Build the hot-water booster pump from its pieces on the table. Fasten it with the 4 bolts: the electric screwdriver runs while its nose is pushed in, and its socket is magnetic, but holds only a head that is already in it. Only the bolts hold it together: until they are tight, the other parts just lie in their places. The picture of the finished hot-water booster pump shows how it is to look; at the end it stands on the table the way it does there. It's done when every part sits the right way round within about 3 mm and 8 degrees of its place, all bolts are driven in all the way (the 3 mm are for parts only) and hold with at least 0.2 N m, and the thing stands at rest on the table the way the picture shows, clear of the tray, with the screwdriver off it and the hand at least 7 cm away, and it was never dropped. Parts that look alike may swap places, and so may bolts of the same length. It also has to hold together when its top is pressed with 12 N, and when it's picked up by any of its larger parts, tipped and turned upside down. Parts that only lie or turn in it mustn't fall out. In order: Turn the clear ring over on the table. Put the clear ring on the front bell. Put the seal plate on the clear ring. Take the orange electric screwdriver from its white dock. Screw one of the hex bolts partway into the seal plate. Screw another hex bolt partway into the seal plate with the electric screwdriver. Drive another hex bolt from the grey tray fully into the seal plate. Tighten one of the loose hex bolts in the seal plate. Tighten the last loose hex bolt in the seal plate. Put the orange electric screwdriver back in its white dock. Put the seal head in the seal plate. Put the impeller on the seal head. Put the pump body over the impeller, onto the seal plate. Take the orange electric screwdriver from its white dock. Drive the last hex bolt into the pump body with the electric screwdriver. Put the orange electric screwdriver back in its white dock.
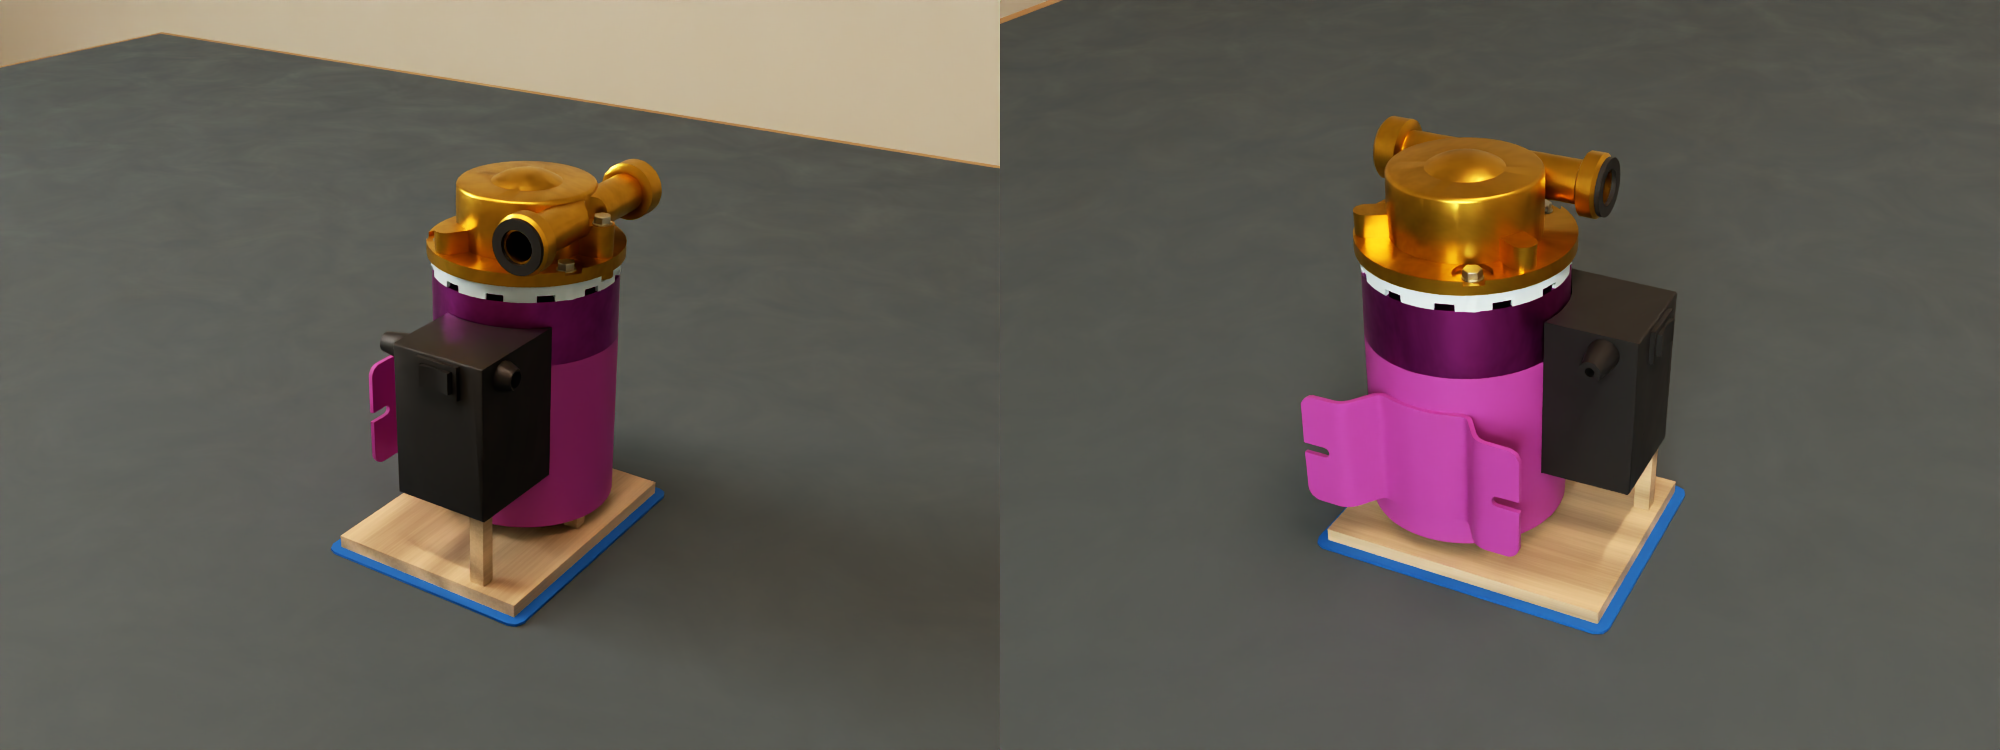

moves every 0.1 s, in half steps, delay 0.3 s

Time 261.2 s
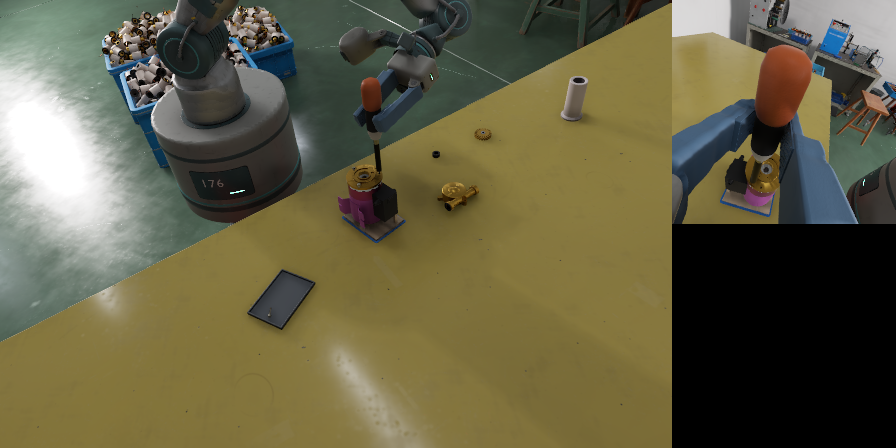C545 R492635448434533432428500570028e467549510

hold
hold
R499502502
R499504502
hold
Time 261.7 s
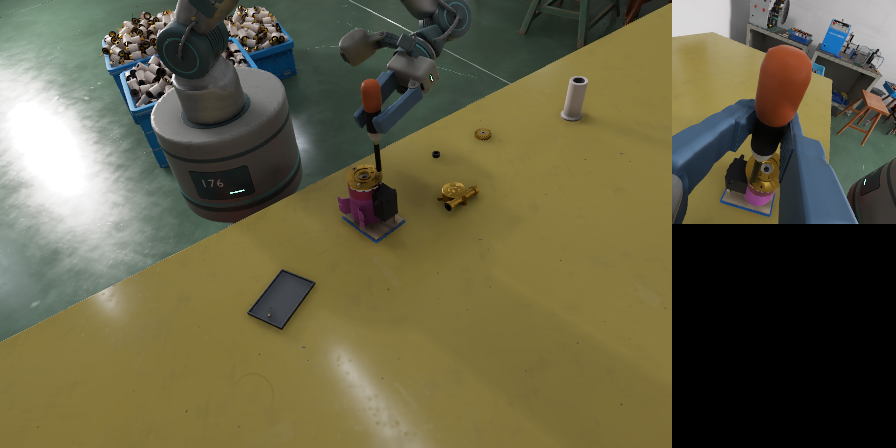C545 R492635448434533432428501570028e467550510

R497504501
hold
R499504502
hold
R496504500
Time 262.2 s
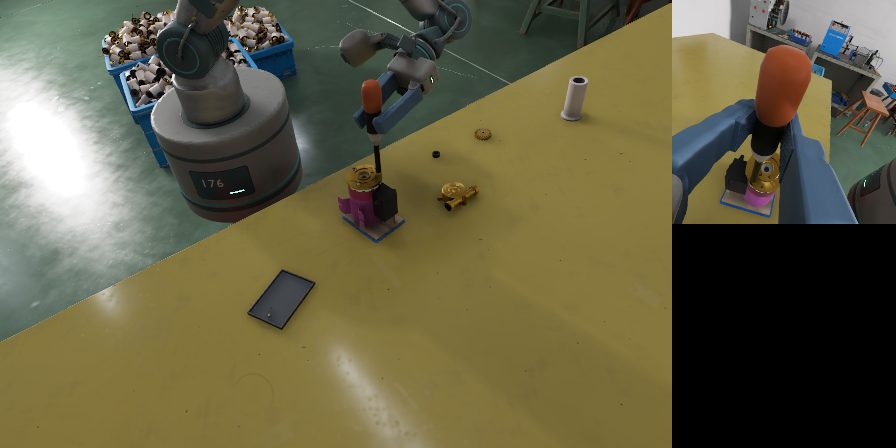C545 R492636448434532432428500570028e467550510

R496502500
hold
R502506501
hold
hold
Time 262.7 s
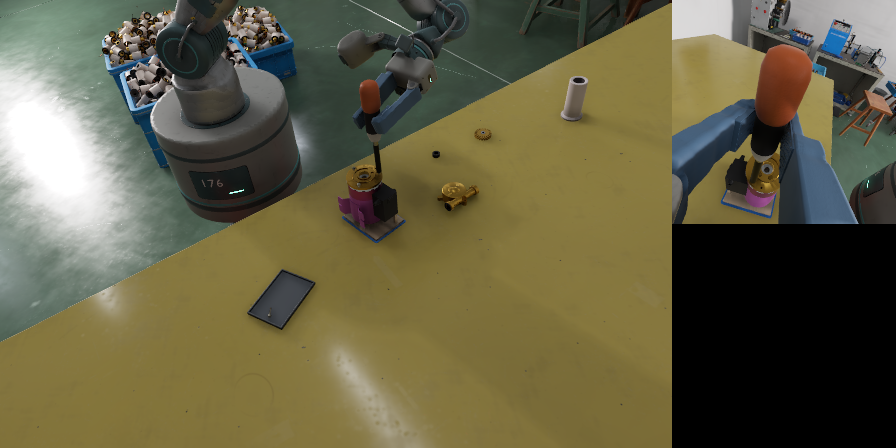C545 R492636449435532431428501569028e467550510

hold
R499504502
hold
R499504502
hold
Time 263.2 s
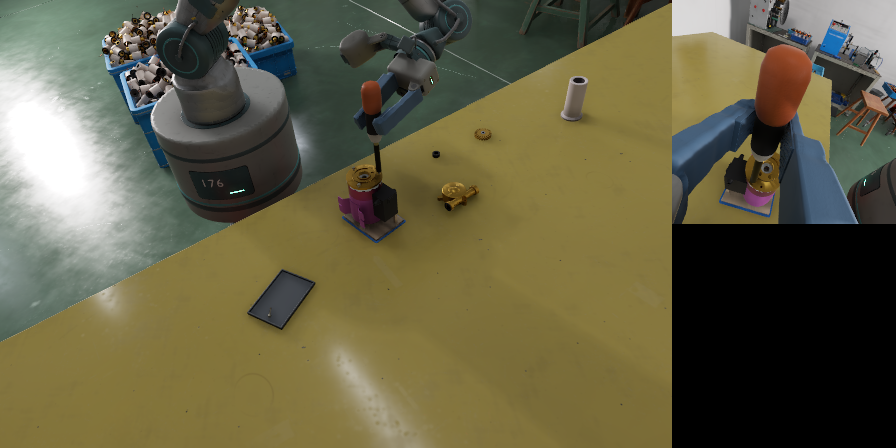C545 R492636448434533432428500570028e468550510

hold
hold
hold
R497504501
hold
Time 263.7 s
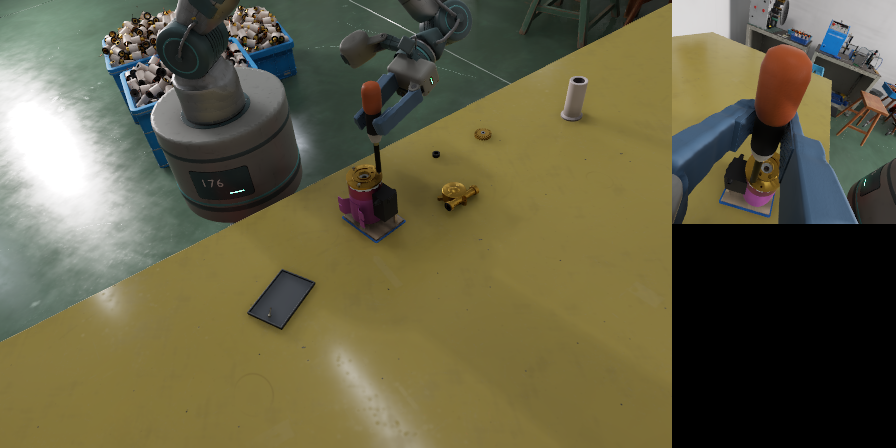C545 R492636448434533432428500570028e468551510

R497504501
hold
hold
R499504502
hold
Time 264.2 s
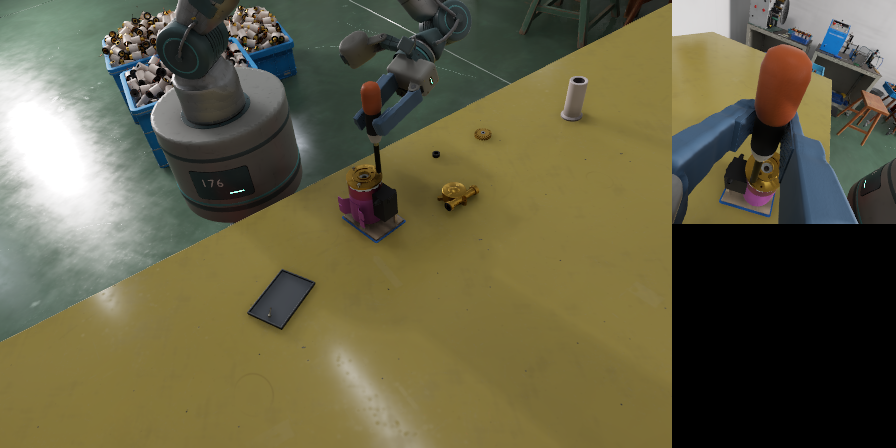C545 R492637448434533432428500570028e468550510

hold
R497504501
hold
hold
R499504502
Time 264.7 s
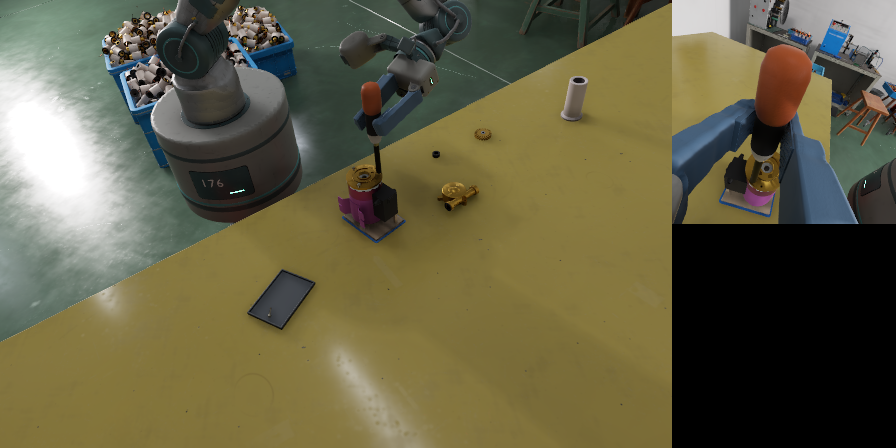C545 R492637448434533432428500570028e468551510

hold
hold
R497504501
hold
R499504502
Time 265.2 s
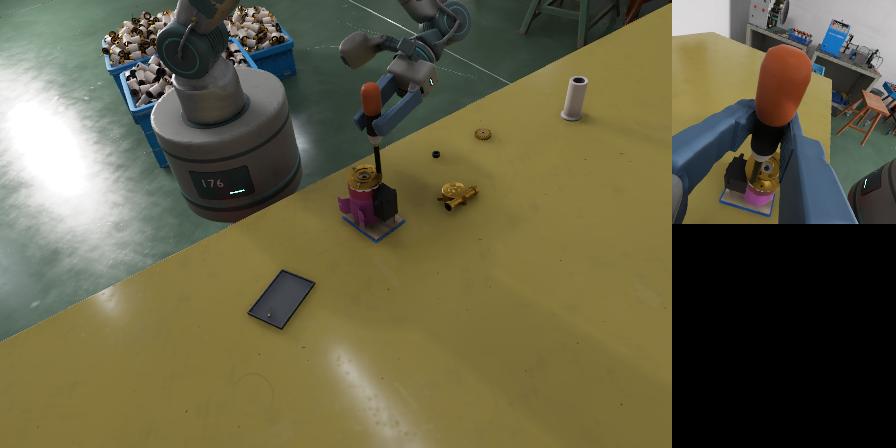C545 R492637448434533432428500570028e468551510

R499504502
hold
R497504501
hold
hold
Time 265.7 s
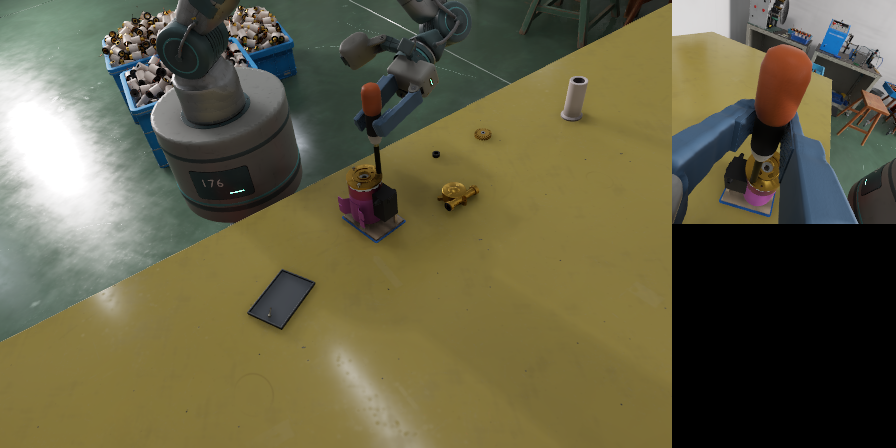C545 R492637448434533432428501570028e468551510

R499504502
hold
hold
R497504501
hold
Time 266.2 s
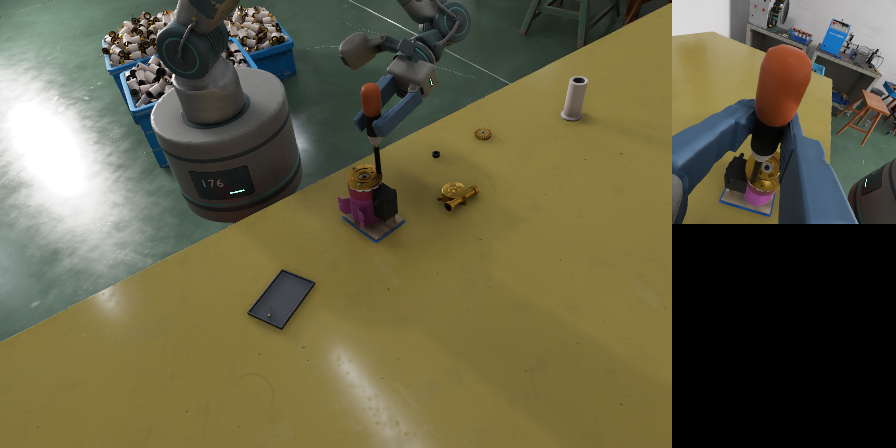C545 R492637448434533432428501570028e468551509

hold
R499504502
hold
hold
R497504501
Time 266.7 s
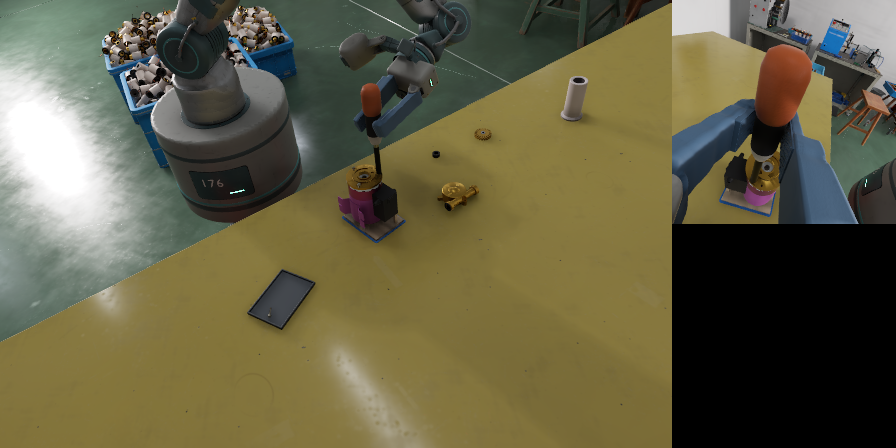C545 R492638448434533432428501570028e468551509

hold
R497504501
hold
hold
hold
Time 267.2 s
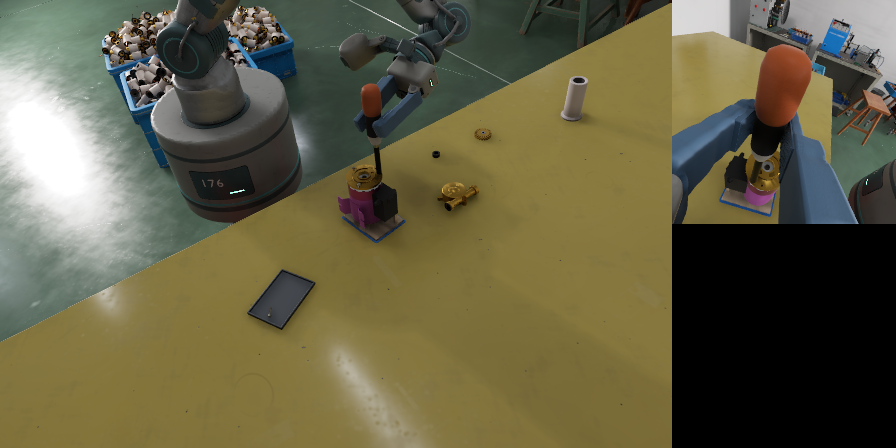C545 R492638448435533432428501569028e468551510

hold
hold
hold
hold
R499502502
